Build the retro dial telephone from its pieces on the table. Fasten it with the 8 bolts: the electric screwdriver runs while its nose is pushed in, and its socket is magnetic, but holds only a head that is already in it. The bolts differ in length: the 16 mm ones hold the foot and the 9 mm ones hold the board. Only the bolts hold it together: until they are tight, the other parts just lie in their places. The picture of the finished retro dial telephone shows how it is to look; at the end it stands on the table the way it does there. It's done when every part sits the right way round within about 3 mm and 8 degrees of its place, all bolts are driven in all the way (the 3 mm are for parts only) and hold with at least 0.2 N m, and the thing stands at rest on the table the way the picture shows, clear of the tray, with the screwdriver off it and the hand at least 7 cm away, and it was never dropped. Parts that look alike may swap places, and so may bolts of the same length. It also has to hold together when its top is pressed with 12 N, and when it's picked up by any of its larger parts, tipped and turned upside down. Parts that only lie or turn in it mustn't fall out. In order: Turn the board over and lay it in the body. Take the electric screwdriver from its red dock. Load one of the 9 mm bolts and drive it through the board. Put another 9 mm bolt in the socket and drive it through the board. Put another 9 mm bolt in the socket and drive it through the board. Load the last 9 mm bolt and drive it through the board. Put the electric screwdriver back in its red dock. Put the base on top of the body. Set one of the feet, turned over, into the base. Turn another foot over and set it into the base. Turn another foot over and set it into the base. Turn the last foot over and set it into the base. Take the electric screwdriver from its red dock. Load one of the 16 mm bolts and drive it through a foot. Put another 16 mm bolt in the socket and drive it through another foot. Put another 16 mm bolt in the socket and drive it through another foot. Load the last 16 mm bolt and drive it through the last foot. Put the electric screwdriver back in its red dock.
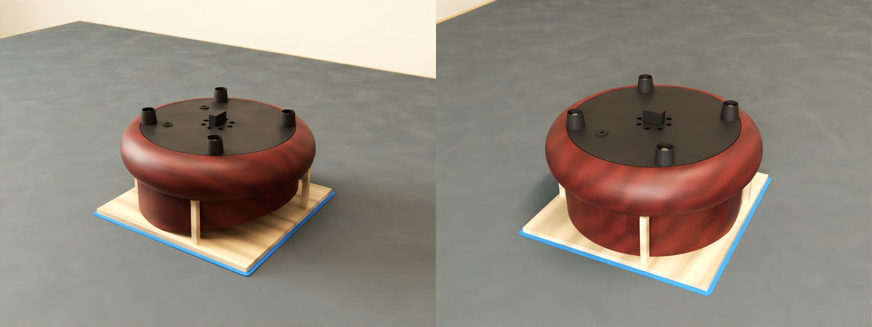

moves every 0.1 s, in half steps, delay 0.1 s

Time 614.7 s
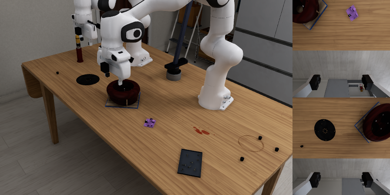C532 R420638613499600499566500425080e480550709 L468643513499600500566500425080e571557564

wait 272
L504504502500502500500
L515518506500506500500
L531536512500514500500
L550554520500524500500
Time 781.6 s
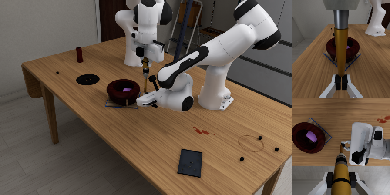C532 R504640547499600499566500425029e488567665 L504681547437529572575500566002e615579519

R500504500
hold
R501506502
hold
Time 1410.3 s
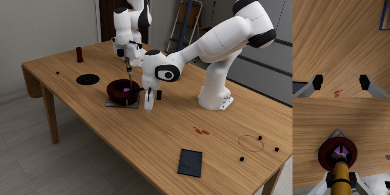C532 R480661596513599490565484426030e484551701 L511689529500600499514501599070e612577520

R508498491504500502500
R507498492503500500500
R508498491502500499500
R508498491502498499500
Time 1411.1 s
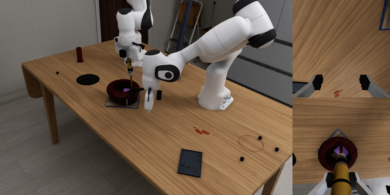C532 R482661593508600496566492425030e483551698 L511689529500600499514501599070e611577520

hold
hold
hold
hold
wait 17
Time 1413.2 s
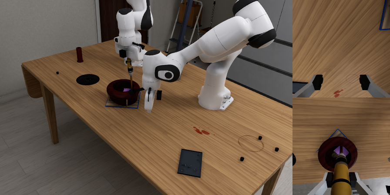C532 R482661593508600496566492425030e483551698 L511689529500600499514501599070e612577520

hold
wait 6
R502498496
hold
hold
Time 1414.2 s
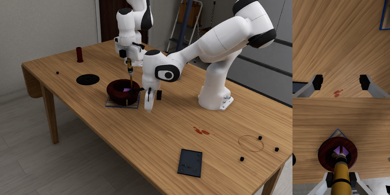C532 R482661593508600496566492425030e483551698 L511689529500600499514501599070e612577520

R503498498
hold
hold
hold
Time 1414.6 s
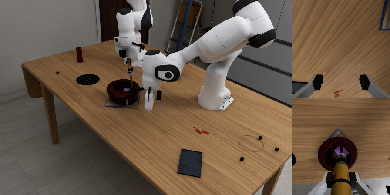C532 R482661593508600496566492425030e483551697 L511689529500600499514501599070e612577520

hold
hold
hold
hold
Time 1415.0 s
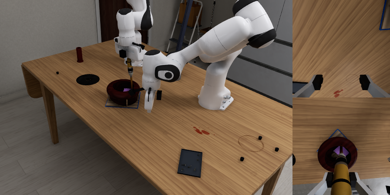C532 R482661593508600496566491425030e483551697 L511689529500600499514501599070e612577520

hold
hold
R505496496
R505496494499502498500
R508496491500500500500
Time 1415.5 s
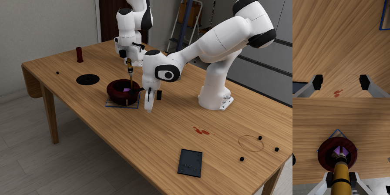C532 R483661593508600496566492425030e483551697 L511689529500600499514501599070e612577520

R507496490502500499500
R509496488502500499500
R509496488499500498500
R510496490499500498500
